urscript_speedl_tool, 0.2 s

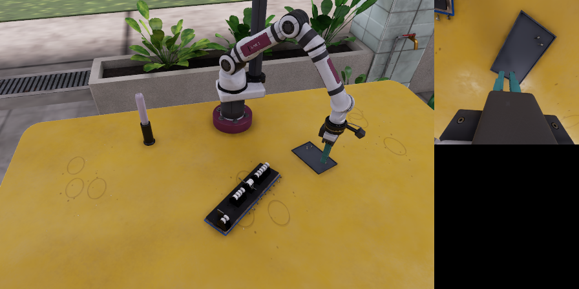R 371 815 799, -1 100 0, 56 1 83, 11. Camera 860, -2 68 73, 100 2 0

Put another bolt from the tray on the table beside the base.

speedl(in_tool([-0.029, 0.066, 0.046, -0.03, 0.01, -0.06]), a=5)
rq_move(220)
